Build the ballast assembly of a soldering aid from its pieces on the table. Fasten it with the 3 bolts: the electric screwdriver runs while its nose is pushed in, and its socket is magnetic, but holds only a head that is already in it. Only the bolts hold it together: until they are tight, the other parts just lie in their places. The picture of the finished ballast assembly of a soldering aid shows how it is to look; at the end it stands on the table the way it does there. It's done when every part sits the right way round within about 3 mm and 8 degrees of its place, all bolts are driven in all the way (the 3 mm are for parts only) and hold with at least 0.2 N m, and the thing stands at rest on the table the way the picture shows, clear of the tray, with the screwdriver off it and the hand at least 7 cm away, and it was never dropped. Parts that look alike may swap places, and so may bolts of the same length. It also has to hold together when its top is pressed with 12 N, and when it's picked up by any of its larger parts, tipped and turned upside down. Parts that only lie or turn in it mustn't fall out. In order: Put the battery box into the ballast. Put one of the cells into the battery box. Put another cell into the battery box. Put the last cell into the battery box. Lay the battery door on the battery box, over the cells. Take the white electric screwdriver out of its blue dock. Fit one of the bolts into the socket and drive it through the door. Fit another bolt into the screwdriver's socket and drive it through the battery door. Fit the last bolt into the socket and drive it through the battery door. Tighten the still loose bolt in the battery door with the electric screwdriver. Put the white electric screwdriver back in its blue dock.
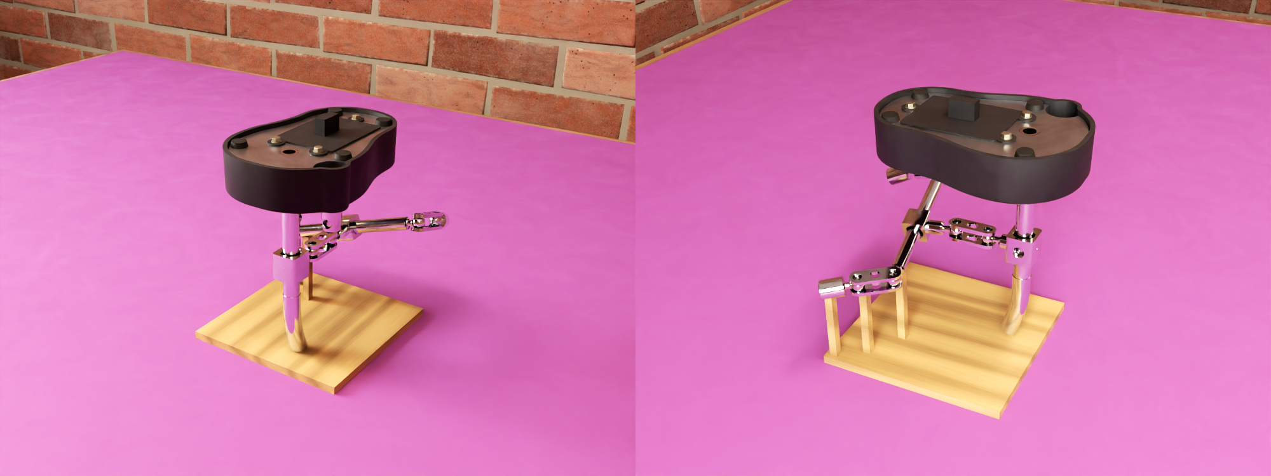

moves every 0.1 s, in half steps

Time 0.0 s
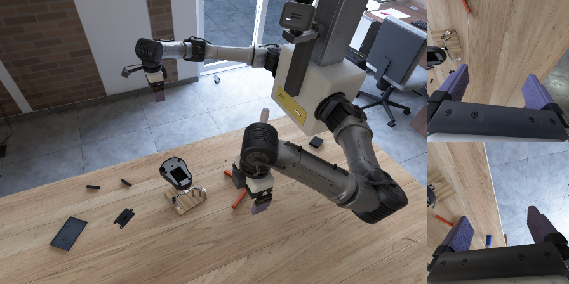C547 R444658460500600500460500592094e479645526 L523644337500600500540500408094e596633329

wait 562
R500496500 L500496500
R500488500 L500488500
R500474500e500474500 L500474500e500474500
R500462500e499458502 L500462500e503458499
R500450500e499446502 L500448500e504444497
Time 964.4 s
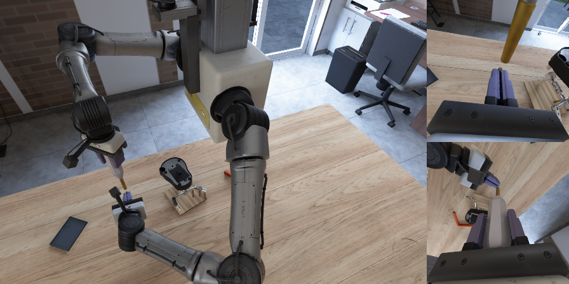C547 R428649366500600501407500536034e395596440 L427697366464535586593500538002e518666295

L501498507533466518500
L498496508538460523500
L496496507536460522500
L497496505530464521500
L497496501520478513500
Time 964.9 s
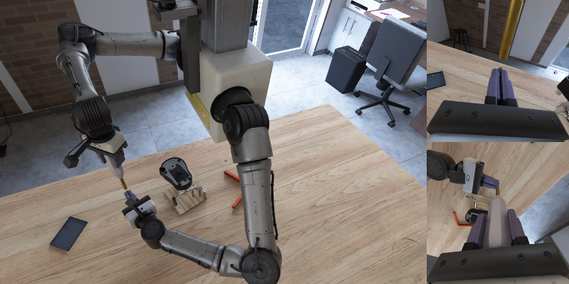C547 R428649366500600501407500536034e395596440 L427695367435503576576500565002e534680306

hold
L497498496502498501500
hold
hold
hold
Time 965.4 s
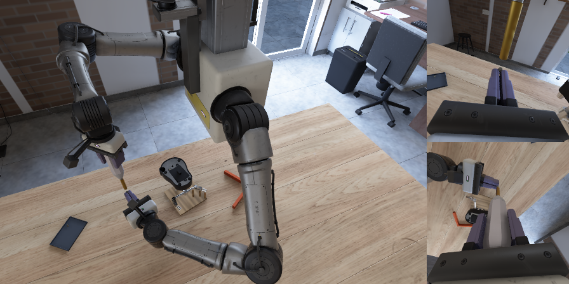C547 R428649366500600501407500536034e395596440 L427695367434500575575500566002e536683309

hold
L500500500
hold
hold
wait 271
L500496500
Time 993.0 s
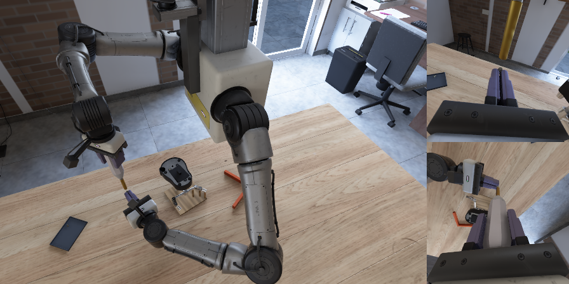C547 R428649366500600501407500536034e395596440 L427695367434500575575500566002e536683309

L498486499
L499480497
L499482497
L501484498
L500488500
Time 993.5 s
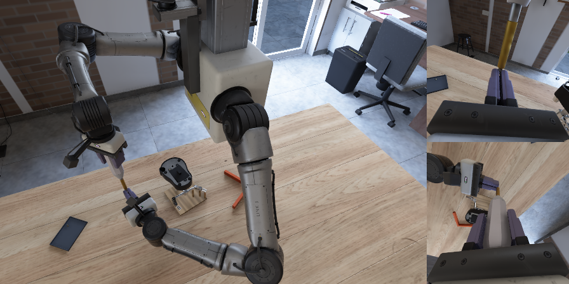C547 R428649366500600501407500536034e395596440 L427691367434501575575500566002e535681307

L498492499
hold
hold
L500498500
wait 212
L500500500
L500502500
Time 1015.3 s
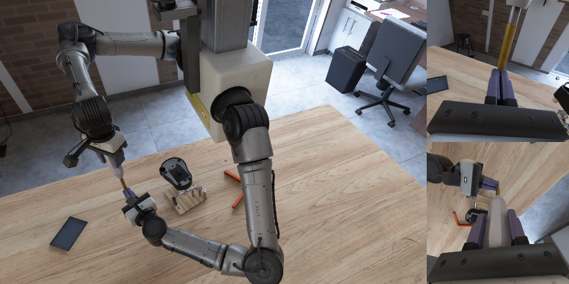C547 R428649366500600501407500536034e395596440 L427690367434501575575500566002e535680306

hold
L499502502
hold
hold
L500498500
hold
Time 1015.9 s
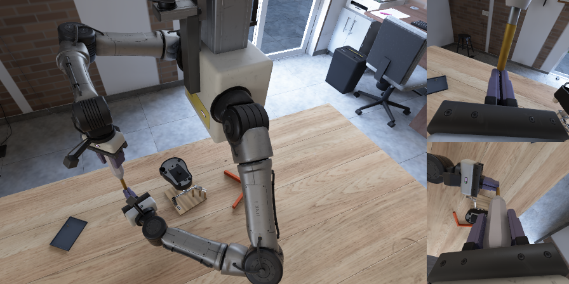C547 R428649366500600501407500536034e395596440 L427691367434500575575500566002e535681307

L500498500
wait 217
L500498500501508503500
L500498500501514503500
L498498499500518500500
L498498499500518500500
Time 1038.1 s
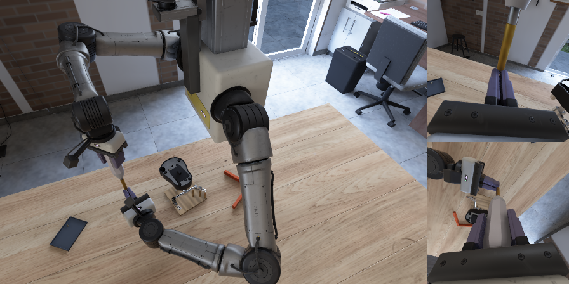C547 R428649366500600501407500536034e395596440 L427690367440500580580500560002e533680306

L500498500500520500500
L502500501500520500500
L502500501500518500500
L500502500500518500500
L500500500500518500500
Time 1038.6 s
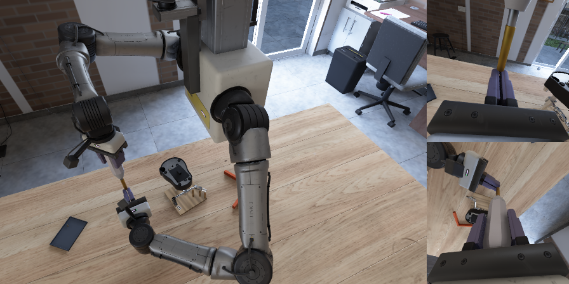C547 R428649366500600501407500536034e395596440 L427690367454500589589500546002e527680305

L498500499500520500500
L498500499500520500500
L500502500500518500500
L501502498500518500500
L501502498498518499500
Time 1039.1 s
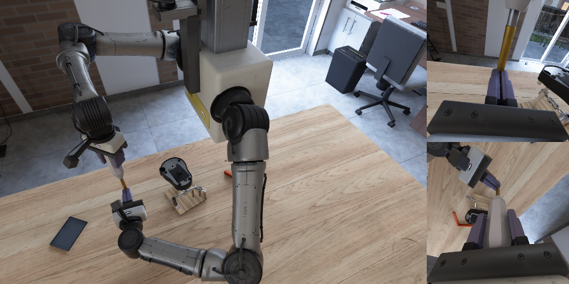C547 R428649366500600501407500536034e395596440 L427690367470500595595500530001e521680305

L498500499498518499500
L498500499500518500500
L500502500500518500500
L500502500500520500500
L500502500500520500500
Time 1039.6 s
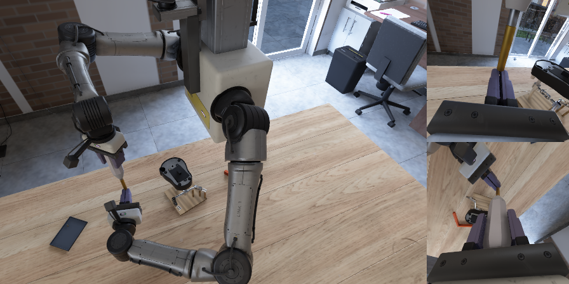C547 R428649366500600501407500536034e395596440 L427690367486500599599500514002e514680306

L500500500500518500500
L500502500498518499500
L500502500498518499500
L500502500500520500500
L500500500500518500500
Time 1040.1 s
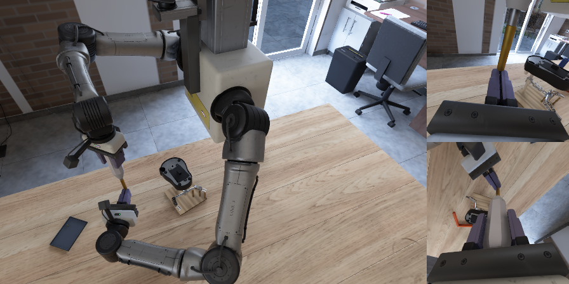C547 R428649366500600501407499536034e395596439 L428691367503500600600500497001e506680307

L500500500500518500500
L501500498500518500500
L501500498500520500500
L500500500499520502500
L500500500499518502500
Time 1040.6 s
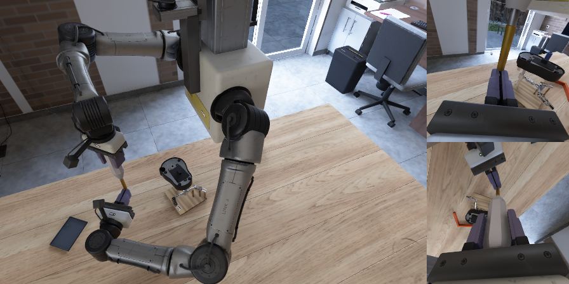C547 R428649366500600501407500536034e395596440 L428690367519500598598500481002e499680308

L500500500500518500500
L500500500500518500500
L498500499500520500500
L498500499498520499500
L501500498500516500500
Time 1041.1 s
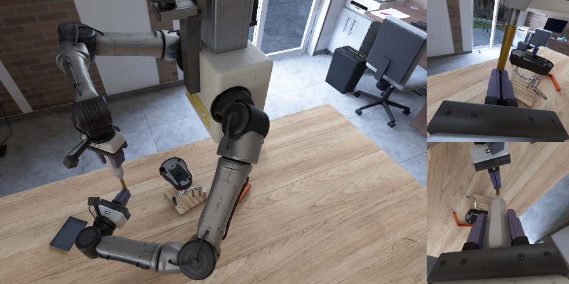C547 R428649366500600501407500536034e395596440 L428690367534500594594500466002e491679311

L501500498500504500500
L500500500500494500500
hold
L500500500500496500500
hold
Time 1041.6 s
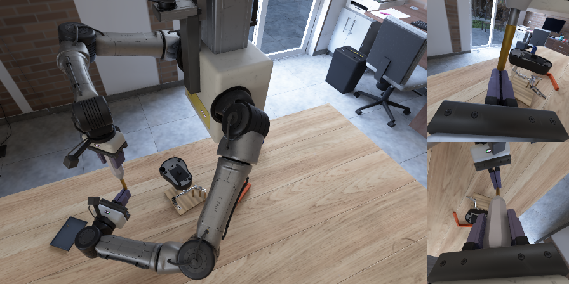C547 R428649366500600501407500536034e395596440 L428690367535500594594500465001e492679311

hold
hold
hold
hold
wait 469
L499500502
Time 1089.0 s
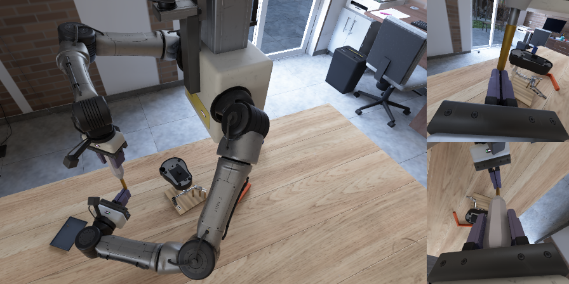C547 R428649366500600501407500536034e395596440 L428690367535500594594500465001e492679311

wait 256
L500502500
hold
hold
L500502500
hold
hold
hold
hold
hold
hold
hold
hold
hold
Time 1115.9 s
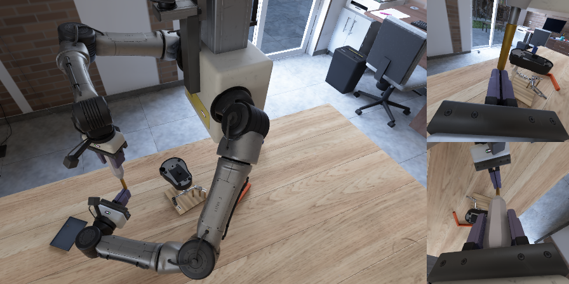C547 R428649366500600501407500536034e395596439 L428691368535500594594500465001e492679311

hold
hold
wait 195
L500502500500500500515
L500502500500500500507
hold
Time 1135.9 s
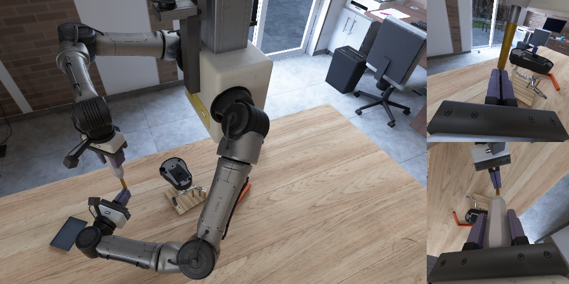C547 R428649366500600501407500536034e395596440 L428691368535500594594500465001e492679311

hold
hold
hold
hold
L498504499
L498512499
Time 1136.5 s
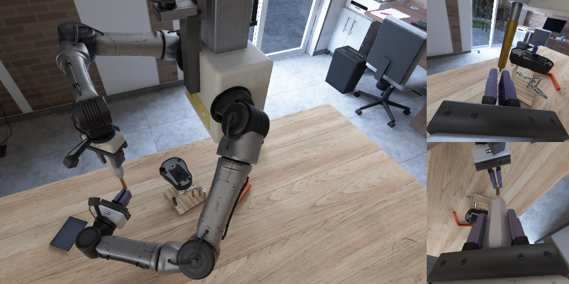C547 R428649366500600501407500536034e395596440 L428691368535500594594500465007e492680311

L497518494
L495522488
L493520480
L491518475
L494512481
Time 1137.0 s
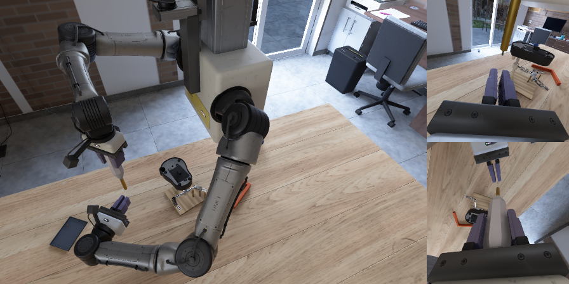C547 R428649366500600501407500536034e395596440 L427697363535500594594500465007e490680312

L498506492
hold
hold
hold
hold
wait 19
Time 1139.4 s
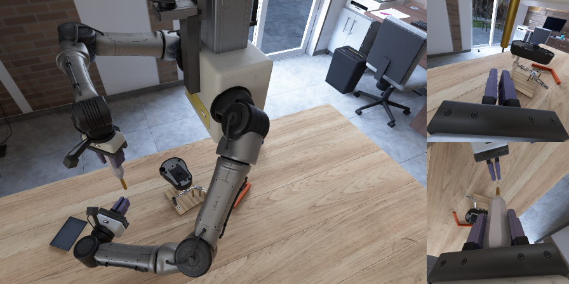C547 R428649366500600501407500536034e395596440 L427697363535500594594500465007e490680312

hold
hold
hold
hold
hold
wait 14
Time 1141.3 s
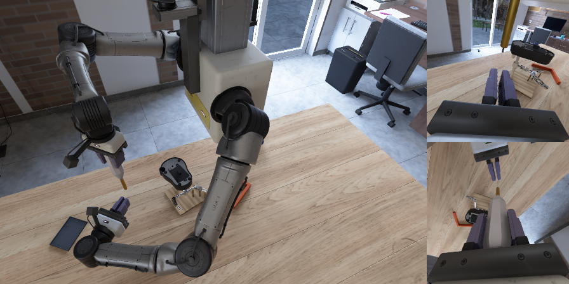C547 R428649366500600501407500536034e395596440 L427697363535500594594500465007e490680312

hold
hold
hold
hold
hold
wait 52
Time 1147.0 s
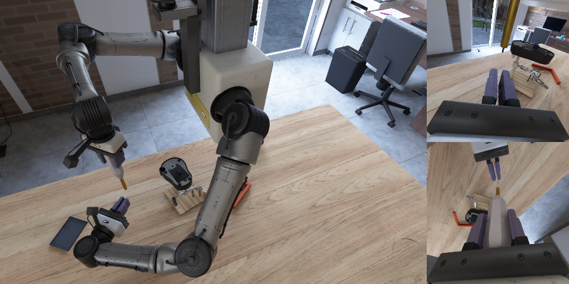C547 R428649366500600501407500536034e395596440 L427697363535500594594500465007e490680312

hold
hold
hold
hold
hold
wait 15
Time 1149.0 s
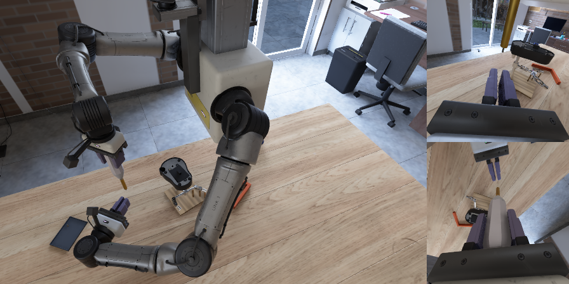C547 R428649366500600501407500536034e395596440 L427697363535500594594500465007e490680312

hold
hold
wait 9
R515496501500508500500 L504498493488508505500
R542492507500526500500 L510496482470522513500
R571488511500542500500 L514492469456534522500
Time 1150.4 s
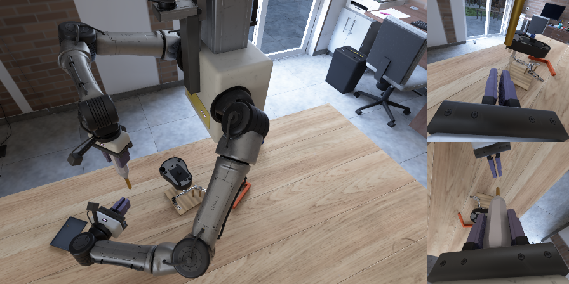C547 R434648367500600501412500547034e395595439 L428697361543514589590500456007e488677311

R592486515500556500500 L516490461452540526500e472434464
R594486519500556500500 L519488460452542531500e470414454
R583486515500550500500 L518488458454544534500e475400450
R558490511501534498500 L518486455459544537500e479398455
R527494505501518498500 L516486454463546539500e489408462
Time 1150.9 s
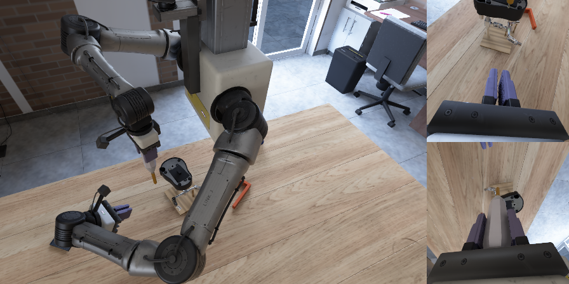C547 R453646370501600501436500577034e402588433 L432695351559556558570500429007e482656300

L516484454466548541500e499414468
R498498499500500500500 L514484453470550543500
L513480450476550544500
L516478449481552544500
L516476449486554543500e547460473
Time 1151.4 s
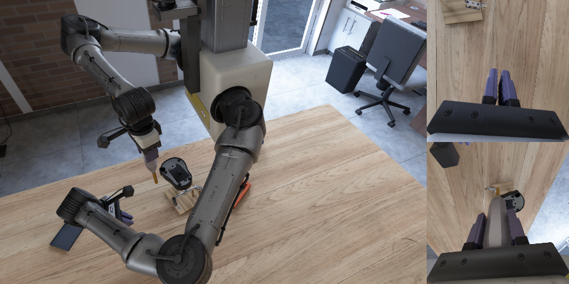C547 R454646370501600501438500578034e402587433 L436690338547587517532501405007e486641293

L512474448491556543500
L512474448496558541500
R500498500 L514474449500560538500
L515472451503562533500
L516468454507564529500
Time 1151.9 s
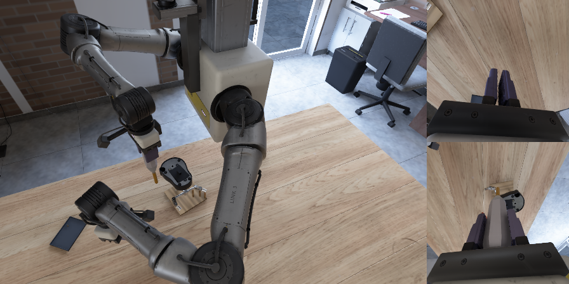C547 R454646370501600501438500578034e402587433 L440683324514599497474500403007e503633286

L517466452508566523500
L518466450508568518500
L517466452509566514500
L519470456505562507500
L515478467503546504500
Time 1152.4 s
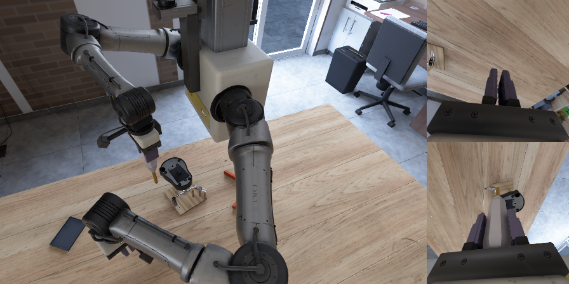C547 R454646370501600501438500578034e402587433 L444675312500600500426500432007e520628284

L509490484502524501500
hold
hold
hold
hold
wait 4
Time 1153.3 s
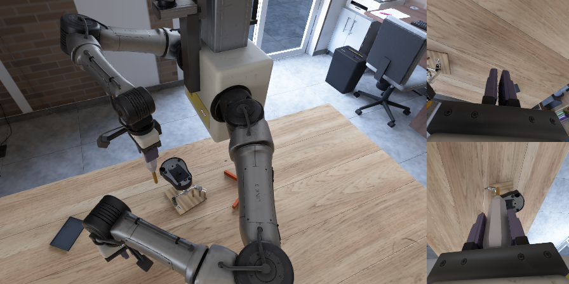C547 R453646370501600501438500578034e402587433 L445674311500600500422500437007e522627283

hold
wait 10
B493500500
B478500500
B462501500
B452501500
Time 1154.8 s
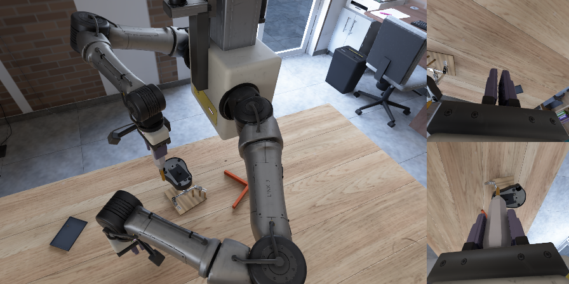C547 R462646374501600501438500578034e409587436 L454674315500600501423500437007e529627286

B452501500
B461501500
B478501500
hold
hold
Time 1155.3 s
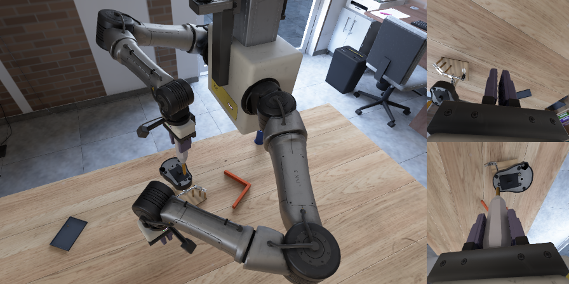C547 R476646379501600501438500578034e424587442 L467674320500600500423500437007e544627293

hold
L500500500
hold
hold
hold
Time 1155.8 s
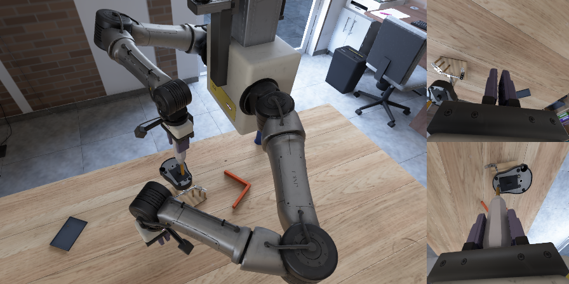C547 R475646379501600501438500578034e424587442 L466674320500600500423500437007e543627292

hold
hold
hold
hold
hold
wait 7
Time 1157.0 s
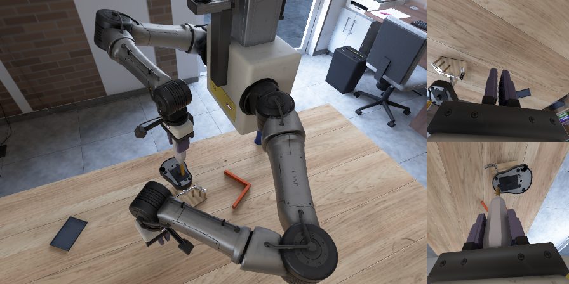C547 R475646379501600501438500578034e424587442 L466674320500600500423500437007e543627292

hold
hold
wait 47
R502504501
R504518505
R505530507
